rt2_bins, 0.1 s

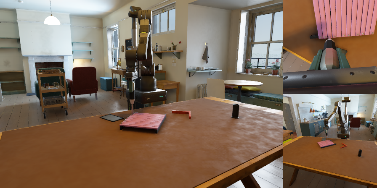R 343 -316 202, 0 0 -100, 67 -74 0, 33. Base. Camera 1463 -921 415, -84 51 -19, 52 85 -1

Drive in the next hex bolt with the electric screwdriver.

0 127 129 127 128 128 128 254 128 128 128
